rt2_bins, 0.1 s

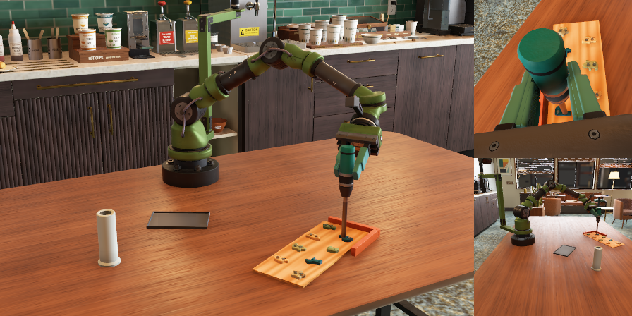R 503 -302 172, -14 -83 -55, -99 17 0, 33. Camera 664 -1599 605, -29 91 -30, 95 31 0

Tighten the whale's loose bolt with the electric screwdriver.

0 127 127 126 128 128 128 255
